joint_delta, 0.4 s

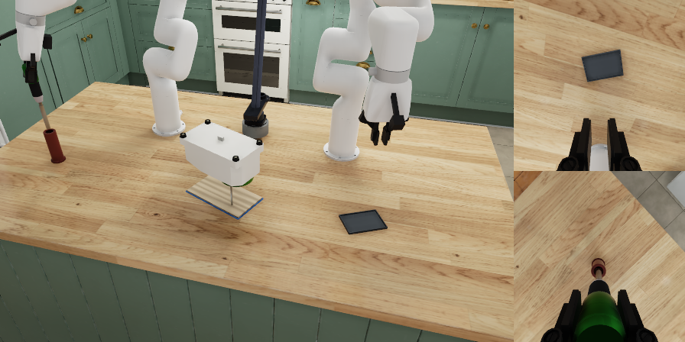R joints -19 -29 -19 133 -14 59 13, 358 -608 318, 19 -21 -96, -70 -71 1, 36. L joints 7 -26 -19 132 -9 73 8, 400 430 280, 0 1 -100, 27 -96 -1, 16. Camera 1362 370 815, -79 -21 -58, -26 97 0

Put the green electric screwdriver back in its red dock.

R494512489566490421504464
